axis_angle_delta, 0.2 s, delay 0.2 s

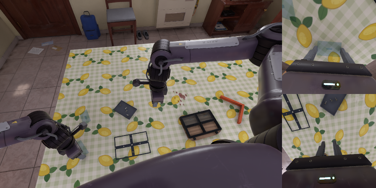R 428 -207 133, 1 0 -100, 96 -29 1, 26. L 368 203 17, 1 -1 -100, -92 -38 0, 78. Base. Head -20 55. Camera 124 -25 701, 54 -20 -82, -34 -94 0

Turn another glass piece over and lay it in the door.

right position: 0.0 0.0 0.0; rotation: -0.15 -0.98 -0.16 0.1
left position: -0.1 0.0 0.3; rotation: 0.59 0.69 -0.42 0.1; gripper: 7.2
base: 0.0 0.0 0.0
